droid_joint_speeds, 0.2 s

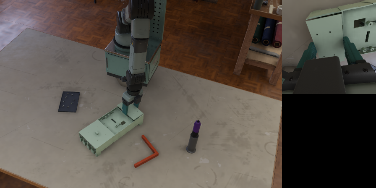R joints -34 42 -6 134 -13 5 -23, 302 113 86, 4 -8 -100, 91 -41 7, 67. Camera 1345 531 1347, -66 -23 -72, -37 93 4

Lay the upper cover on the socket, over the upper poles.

[-0.01, 0.04, -0.01, -0.01, 0.00, -0.03, 0.01, 0.39]
